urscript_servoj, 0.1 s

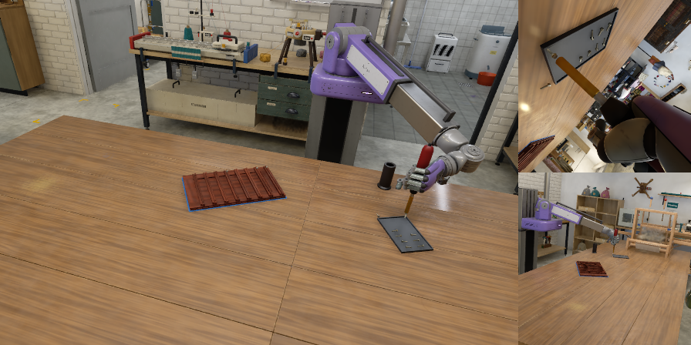R joints -39 73 213 -78 -92 12, 663 215 135, -6 -99 -9, 98 -4 -19, 0, tips 36 64 103, 19 31 74, 5 29 74, -8 27 68, -20 28 66. Torso joints 655. Base. Camera 1623 38 663, -83 -20 -52, -27 96 5
servoj([-0.6762, 1.2710, 0.213, -1.3637, -1.5973, 0.2154])
rq_move(255)
set_thumb([0.036, 0.064, 0.103])
set_index([0.019, 0.031, 0.074])
set_middle([0.005, 0.029, 0.074])
set_ring([-0.008, 0.027, 0.068])
set_little([-0.020, 0.028, 0.066])
set_torso([0.655])
set_base([0.000, 0.000, 0.0000])

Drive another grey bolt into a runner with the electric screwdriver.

servoj([-0.6803, 1.2721, 0.212, -1.3582, -1.5993, 0.2186])
set_thumb([0.033, 0.066, 0.101])
set_index([0.020, 0.031, 0.070])
set_ring([-0.009, 0.026, 0.067])
set_little([-0.018, 0.029, 0.052])
